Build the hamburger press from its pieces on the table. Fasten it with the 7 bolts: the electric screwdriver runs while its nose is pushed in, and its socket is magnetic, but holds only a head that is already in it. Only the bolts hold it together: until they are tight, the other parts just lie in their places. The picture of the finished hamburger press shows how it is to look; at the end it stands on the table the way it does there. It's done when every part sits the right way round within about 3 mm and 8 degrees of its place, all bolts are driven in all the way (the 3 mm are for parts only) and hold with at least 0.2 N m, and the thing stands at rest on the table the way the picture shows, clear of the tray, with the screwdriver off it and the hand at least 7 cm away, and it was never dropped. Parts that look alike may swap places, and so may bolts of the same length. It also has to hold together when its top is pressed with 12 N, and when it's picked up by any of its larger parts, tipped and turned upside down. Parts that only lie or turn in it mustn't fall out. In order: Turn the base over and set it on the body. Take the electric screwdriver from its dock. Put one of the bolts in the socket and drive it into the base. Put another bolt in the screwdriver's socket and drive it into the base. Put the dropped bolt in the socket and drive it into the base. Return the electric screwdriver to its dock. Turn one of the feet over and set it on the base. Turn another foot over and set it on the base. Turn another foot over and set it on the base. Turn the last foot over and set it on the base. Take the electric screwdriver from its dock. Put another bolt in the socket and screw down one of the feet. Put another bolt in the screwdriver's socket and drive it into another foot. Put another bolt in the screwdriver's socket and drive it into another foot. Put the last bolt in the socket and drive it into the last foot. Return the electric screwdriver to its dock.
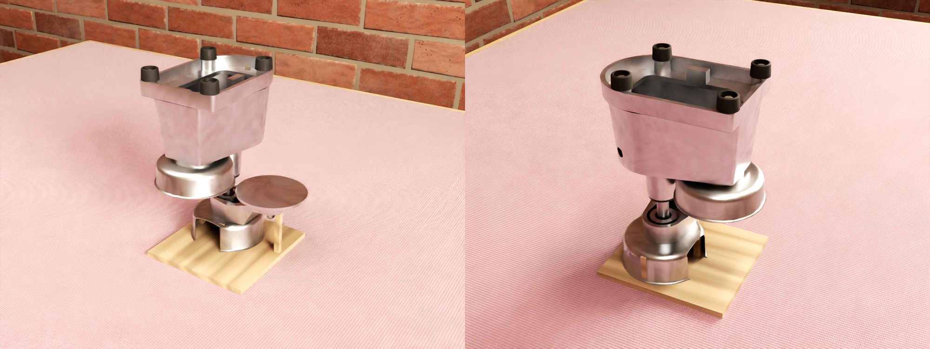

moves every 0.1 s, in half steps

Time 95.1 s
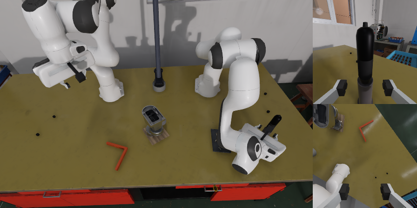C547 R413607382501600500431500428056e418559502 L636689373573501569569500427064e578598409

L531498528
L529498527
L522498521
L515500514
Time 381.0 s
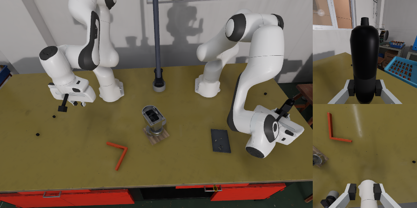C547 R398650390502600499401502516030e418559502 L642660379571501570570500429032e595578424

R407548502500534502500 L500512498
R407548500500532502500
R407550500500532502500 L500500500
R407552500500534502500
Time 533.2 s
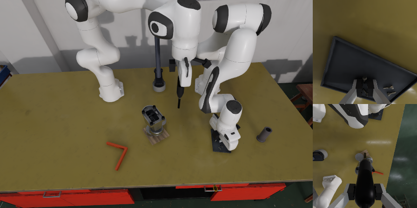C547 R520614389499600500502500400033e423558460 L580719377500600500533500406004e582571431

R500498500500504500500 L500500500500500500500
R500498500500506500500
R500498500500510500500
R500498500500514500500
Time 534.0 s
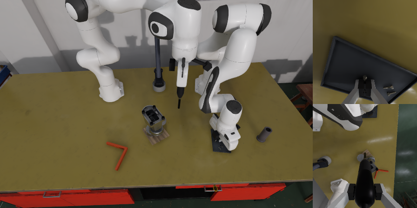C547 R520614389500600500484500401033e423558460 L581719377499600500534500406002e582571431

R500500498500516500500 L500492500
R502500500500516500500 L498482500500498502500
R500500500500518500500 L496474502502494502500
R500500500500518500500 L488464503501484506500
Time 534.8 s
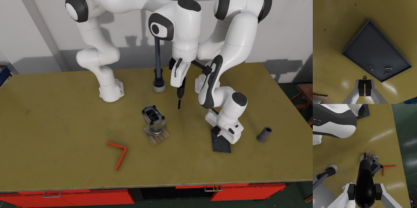C547 R521615389500600500462500408033e424559459 L575707379487599500558507419002e584564443

R500498500498516500500 L465456510510448523500
R502498500498518500500 L465460510511448525500
R500500500500518500500 L465462508515450526500
R500502500500516500500 L465464508517450526500
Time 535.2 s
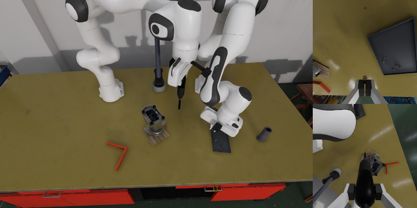C547 R521615389500600500449500414033e424559459 L567697381468595500583528451002e583560451

R500500500500516500500 L463464508517450526500
R502498500500516500500 L463466510521452526500
R500498498500518500500 L463468510523454527500
R500500500500518500500 L463470508525454527500
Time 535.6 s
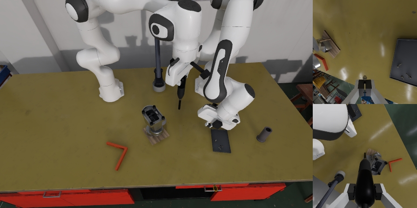C547 R521615389500600500440500420033e424559459 L560691383453589499587546483002e582558458

R500500500500516500500 L461474508527456527500
R500498500500516500500 L463476508529458527500
R502498500500516500500 L465474508531458528500
R502500500500516500500 L465474508533460528500
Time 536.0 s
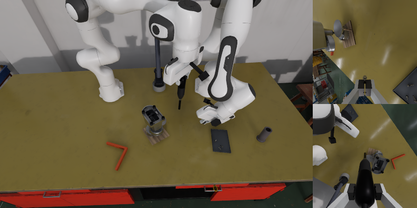C547 R521616389500600500429500429033e424559459 L551685385436577498574562527002e582557461

R500500500500516500500 L463476508533462528500
R500500500500518500500 L463478508535464528500
R500498500500518498500 L465478508539466528500
R500498500500516500500 L465480508541468529500
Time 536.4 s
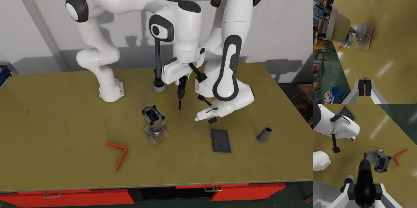C547 R521616389500600500422500438033e424559459 L544681386424565498553564556002e582557462

R500498498500516500500 L465482506541470529500
R500500500500516500500 L465484506541472531500
R500500500500516500500 L467484506543474531500
R500498500500516500500 L467484506545478531500
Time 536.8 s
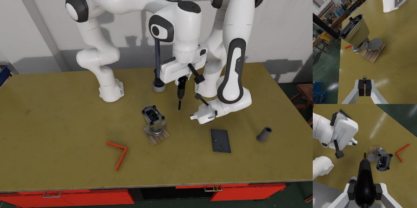C547 R521616388500600500415500447033e424559459 L537677387412548498525550583002e583557460

R500498498500516500500 L465484506545480529500
R500500498500518500500 L465486504547482529500
R500500500500518500500 L467486504547484531500
R500500500500516500500 L467488504543488529500
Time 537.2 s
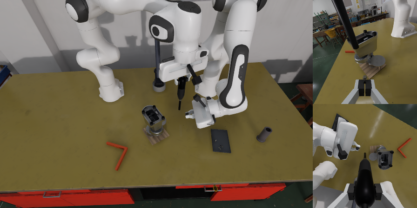C547 R521616388500600500408500460033e424559459 L529674389404526498503518598002e584559454

R500498500498516500500 L465490504537490526500
R500500500500516500500 L466492502528494519500
R500502502500514500500 L468496500517496512500
R500508500500510500500 L476498499507498507500
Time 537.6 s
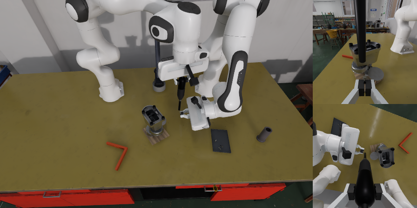C547 R521617388500600499405500469033e424559459 L523672389401516498498501600002e584561449

R502510500 L484502500
R500510498500502500500
R500506500
R500502500
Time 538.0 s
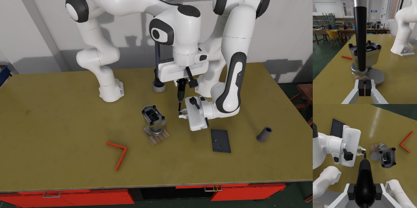C547 R521619388500600499404500472033e424559459 L520673389401514498498500600002e584561448

hold
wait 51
R500500500
R500504502
R500508504
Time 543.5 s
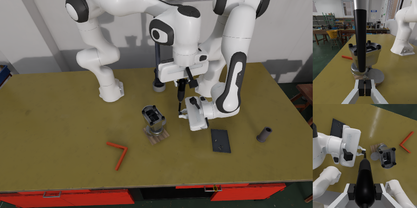C547 R521620388500600499404500472033e424559459 L521673389401514498498500600002e584561448

R501514506
R502514504
R500512502
R498506500
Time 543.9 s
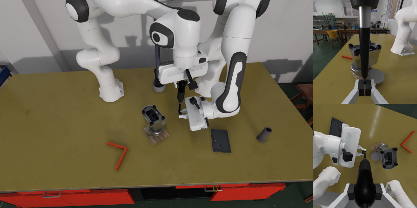C547 R521622389500600499404500472033e424559459 L521673389401514498498500600002e584561448

hold
R500498500
hold
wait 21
R498500500
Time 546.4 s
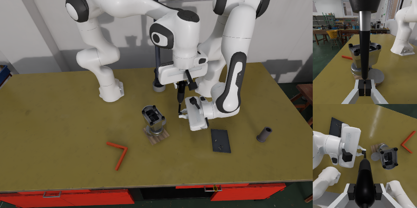C547 R521623389500600499404500472033e424559459 L521673389401514498498500600002e584561448

R498504500
R500508500
R500510500
R500512500
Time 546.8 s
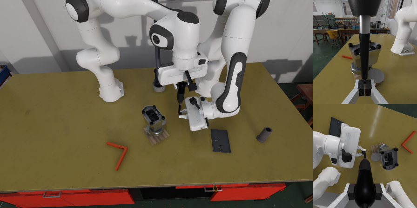C547 R521624389500600499404500472033e424559459 L521673389401515498497500600002e584561448

R500512500
R500512502
hold
hold
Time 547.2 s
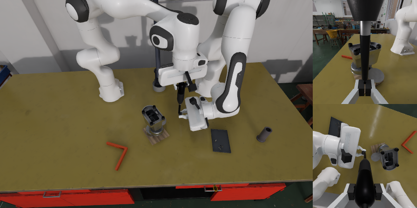C547 R521625389500600499404500472032e424559459 L521673389401515498498500600002e584561448

hold
R498504500
R498502500
hold
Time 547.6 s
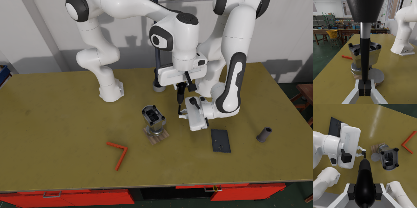C547 R521625389500600499404500472033e424559460 L521673389401514498498500600001e584561448

R500498500
R500496500
hold
L500500500
R500498500
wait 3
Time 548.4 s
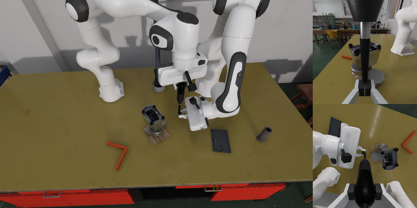C547 R521625389500600499404500472033e424559459 L520673389401514498498500600001e584561448

hold
hold
hold
hold
hold
hold
R500498500502500500500
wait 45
L500500500500500500515
L500500500500500500513
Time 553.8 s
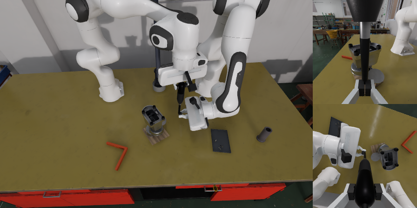C547 R521625389500600499404500472033e424559459 L520673389401514498498500600001e584561448

hold
hold
hold
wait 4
L506500501
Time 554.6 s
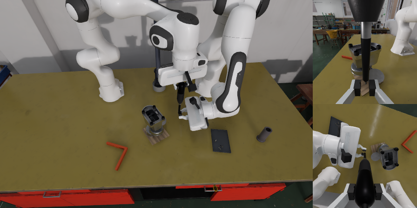C547 R521625389500600500404500472033e424559459 L520673389401514498498500600014e584561448

R500494500 L512500501
R500484502 L522500500498500498500
R500474502 L530498499492502495500
R492464495 L536500498483504490500
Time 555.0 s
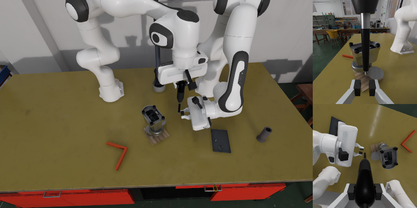C547 R521622389500600500404500472033e424558460 L525672389401516498498502600014e585561450

R481458488 L536502498473506485495
R458458479 L533506496462510478500
R437466473 L529510493454512475500
R417478465 L527514493451516472500
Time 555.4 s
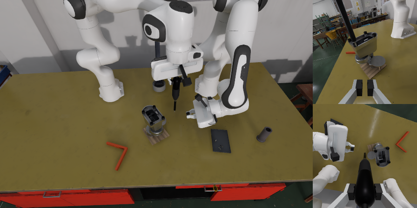C547 R515615386500600500404500472033e421557463 L531673388404527498505523597008e585559455

R408488462 L527516493453518473500
R406498460 L527514493452520475500
R410508458e489496531 L527514495452522475500
R426516464 L527514495454524475500
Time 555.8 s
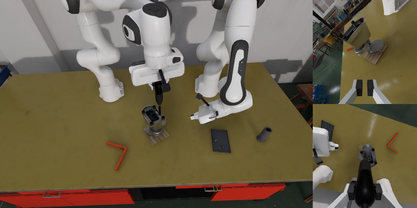C547 R494614377500600500404500471033e417556470 L538677387411545499527556578008e584558458

R445520472498502500500 L525514495456524475500
R468520484 L525516493456526477500
R485516494 L525516493456530477500
R496512500 L525516493458532477500
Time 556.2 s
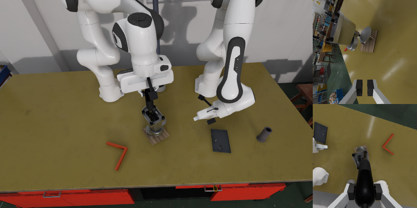C547 R486618373501600499404500472033e417555472 L543680385419559498551571549008e583557460

R500506500 L523514492458534479500
R500502500 L523514492460534480500
L523516494462536480500
R500498500 L521514496462538480500
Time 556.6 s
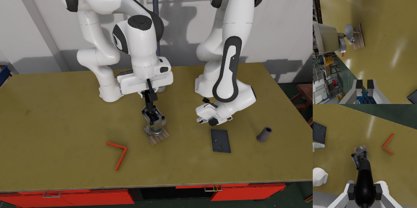C547 R486620374500600499404500472033e417555472 L548683384429570499569571512008e583557460

L521514496464538482500
L521514494464540482500
L523516492466540482500
L521516492468542482500
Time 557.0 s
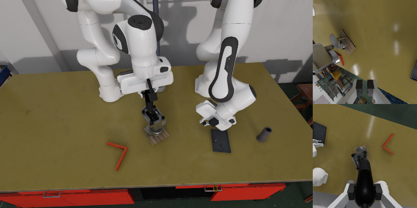C547 R486620373500600499404500472033e417555472 L552686383437577499576561477008e582557460

L521516494470544483500
L519518494470546483500
L519518494470546483500
L517516496471546485500
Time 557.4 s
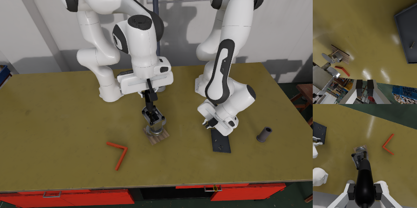C547 R486620373500600499404500472033e417555472 L556689382446584499568543440008e582558457

L517514496473546485500
L517516496475548485500
L517516496475548485500
L517514496477550487500
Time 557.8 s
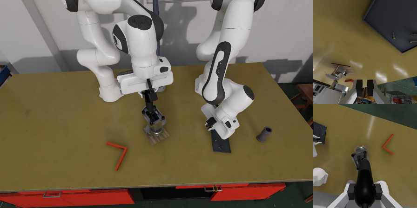C547 R486620373500600499404500472033e417555472 L560693380457590500541520411008e582559455

L517514496477550487500
L519516496479550486500
L516516498479550486500
L517514496481552488500
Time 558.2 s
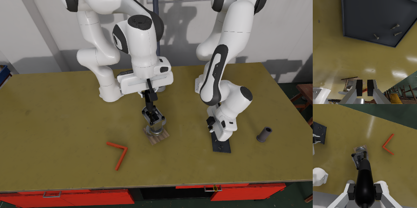C547 R486620373500600499404500472033e417555472 L564696380465594500506502400008e583559453

L517514496483552488500
L517516496483552488500
L515516496483552488500
L513514495485554488500
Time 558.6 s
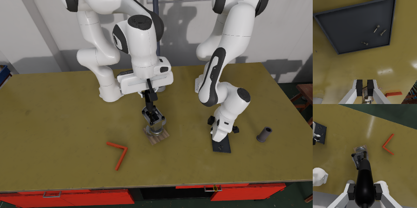C547 R486620373500600499404500472033e417555472 L567699379473596500467491406008e583561450

L513512495487554489500
L513514495487554491500
L513514495489554491500
L512514497489554491500
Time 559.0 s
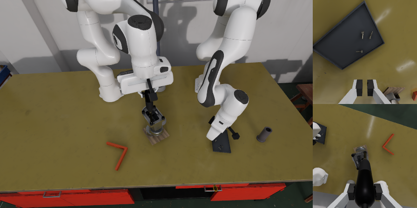C547 R486620373500600499404500472033e417555472 L569701378480598500436487425008e584562447

L512514497491554491500
L510514499491556491500
L510514497491556491500
L510514499493554491500
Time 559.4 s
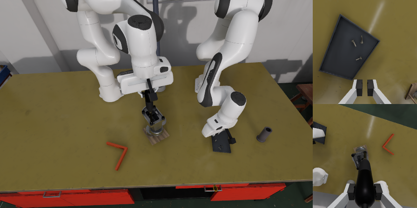C547 R486620373500600499404500472033e417555472 L572705377488599500408488463008e585563444

L510514499495554491500
L508512497495556491500
L508512497497556492500
L508512497497556494500
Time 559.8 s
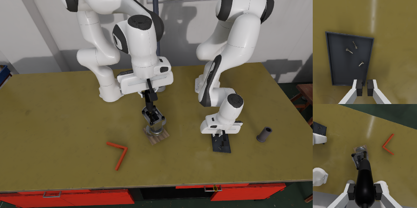C547 R486620373500600499404500472033e417555472 L574707377494600501400494504008e586565441

L510512499497556494500
L508514501497552494500
L506516501499548494500
L504518498500536496500
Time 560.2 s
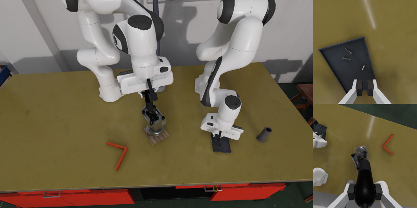C547 R486620373500600499404500472033e417555472 L575710377498600500407499538008e587566438

L504520498500524498500
L502518498498512498500
L500512500
L498506500500500500500
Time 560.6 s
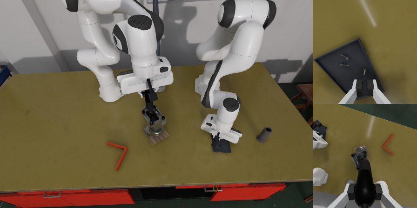C547 R486620374500600499404500472033e417555472 L576714376501600500415501552008e587568435

hold
L500500500
hold
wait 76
R500500500 L500504500
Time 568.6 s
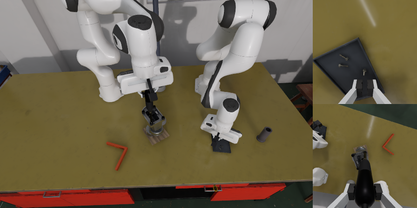C547 R486620373500600499404500472033e417555472 L576714376500600500415500552008e587569435

R500502502 L502508498
R500504502 L502512498e511510487
R500504502 L502514498
R500506502 L502514500
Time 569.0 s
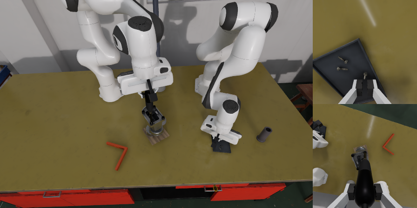C547 R486621374500600499404500472033e417555472 L576716376501600500415500552008e589570433

R500506502 L502508500
R500504500 L500506500e509504495
R500502500 L500506500
L500506500
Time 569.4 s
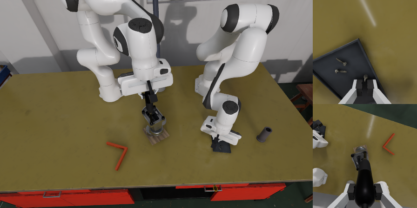C547 R486622374500600499404500472033e417555472 L576718376501600500415500552008e590571431

R500500500
L500502500
hold
L500502500
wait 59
R500500500
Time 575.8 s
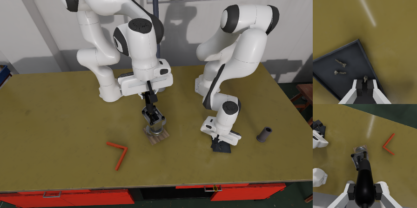C547 R486622374500600499404500472033e417555472 L576719376500600500415500552008e590572430

R500502500
R500504500
R498504498
hold
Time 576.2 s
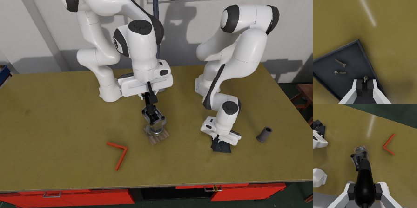C547 R485623374500600499404500472033e417555472 L576719376500600500415500552008e590572430

R500500500
hold
hold
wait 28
L500500500500500500492
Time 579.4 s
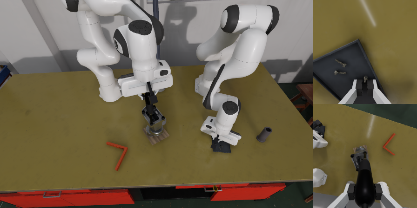C547 R486623374500600499404500472033e417555472 L576719376500600500415500552008e590572430

R500500500
R500502500 L502500500
R500506500
R498512500
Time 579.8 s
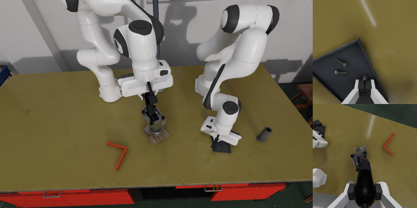C547 R486623374500600499404500472033e417555472 L576719376500600500415500552002e590572430

R498514500
hold
hold
hold
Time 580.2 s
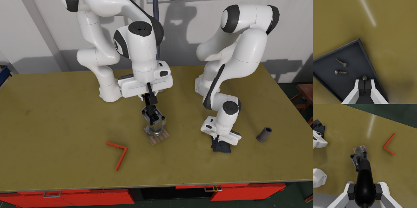C547 R485624374501600499404500472033e417555472 L577719376500600500415500552002e590572431

R500508502 L500496502
L500492502
L500486500500498500500
R500510500 L500480500500496500500
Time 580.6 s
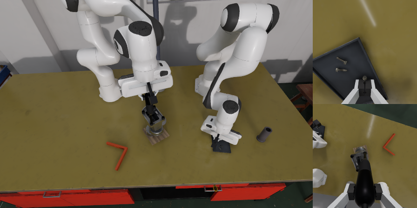C547 R485624374501600499404500472033e417555472 L577717376500600500414500552002e590571432

L498474500500486502500
L494470499500474504500
L492472501502460504500
L490476501502450504500
